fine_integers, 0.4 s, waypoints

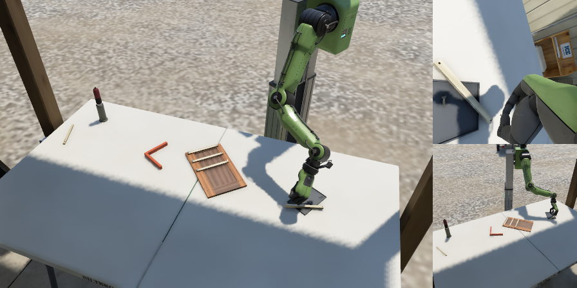R 360 -555 63, -48 -22 -85, 66 -73 -19, 0, tips 18 39 106, 19 52 108, 7 43 69, -10 41 61. Base. Camera 904 -1431 1197, -58 50 -65, 66 75 -1
36034,-55534,6343,27780,11510,-8515,0,1797,3863,10605,1912,5151,10786,675,4345,6862,-1006,4120,6103,0,0,0

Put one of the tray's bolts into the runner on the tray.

35698,-55672,6311,27797,11539,-8496,0,1773,3999,10543,1900,4999,10631,668,4338,6872,-1004,4070,6176,440,-13,-671
